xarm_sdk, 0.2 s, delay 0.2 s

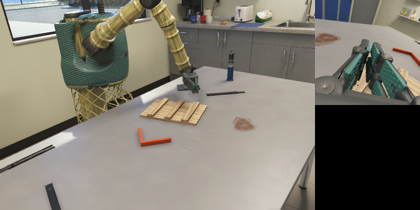R 729 -447 877, 31 -94 -12, -95 -31 0, 6. Base. Camera 831 -1717 1374, -22 88 -42, 98 21 -6
arm.set_servo_cartesian([728.8, -447.3, 877.0, 179.9, -82.9, -71.6])
arm.set_gripper_position(49)
base.move(0.0, 0.0, 0.0)

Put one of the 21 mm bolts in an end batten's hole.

arm.set_servo_cartesian([728.5, -447.7, 870.6, 180.2, -83.0, -71.9])
arm.set_gripper_position(39)
